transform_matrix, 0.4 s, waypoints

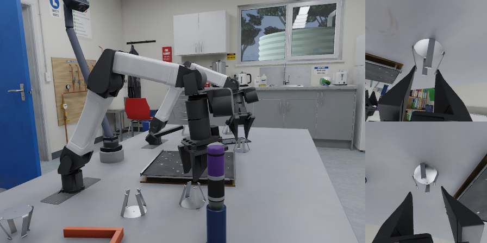R 448 -286 88, 9 7 -99, -66 75 0, 60. L 505 276 60, 26 -48 -84, 88 47 0, 43. Camera 672 -941 344, -34 93 -16, 94 34 -3
right matrix: -0.748 -0.658 0.091 0.448 -0.653 0.753 0.075 -0.286 -0.117 -0.003 -0.993 0.088; gripper: 0.060
left matrix: -0.396 0.882 0.255 0.505 0.741 0.471 -0.478 0.276 -0.542 0.000 -0.840 0.060; gripper: 0.043

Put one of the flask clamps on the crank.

right matrix: -0.750 -0.656 0.089 0.448 -0.652 0.755 0.074 -0.287 -0.116 -0.003 -0.993 0.088
left matrix: -0.399 0.881 0.254 0.508 0.741 0.473 -0.477 0.277 -0.540 -0.002 -0.842 0.075; gripper: 0.033
